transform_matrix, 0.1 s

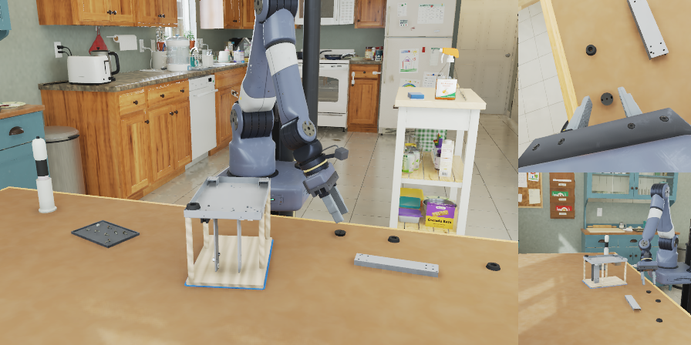R 308 311 58, 2 50 -87, 100 -5 0, 50. Base. Camera 1422 453 484, -92 -29 -28, -30 95 0
matrix: 0.048 0.999 0.022 0.308 0.865 -0.053 0.500 0.311 0.500 -0.005 -0.866 0.058; gripper: 0.050
base: 0.000 0.000 0.000

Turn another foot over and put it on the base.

matrix: 0.048 0.999 0.022 0.308 0.866 -0.053 0.497 0.312 0.497 -0.005 -0.868 0.058; gripper: 0.043
